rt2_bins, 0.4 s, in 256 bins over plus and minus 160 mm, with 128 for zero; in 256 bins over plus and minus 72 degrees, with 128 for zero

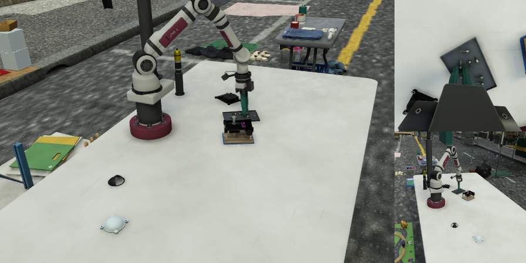R 314 268 779, 8 -1 -100, -10 -100 0, 8. Camera 815 -1242 1535, -39 79 -47, 91 42 -4

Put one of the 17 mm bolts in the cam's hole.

0 131 113 143 114 136 149 255
